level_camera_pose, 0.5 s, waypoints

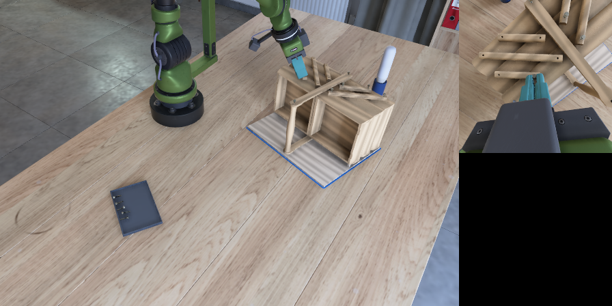R 201 582 935, 42 91 7, 15 1 -99, 6. Camera 1533, 0 69 72, 100 -1 0
R550646484542591507515501401006

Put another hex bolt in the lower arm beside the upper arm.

R550646484542591507515501401000
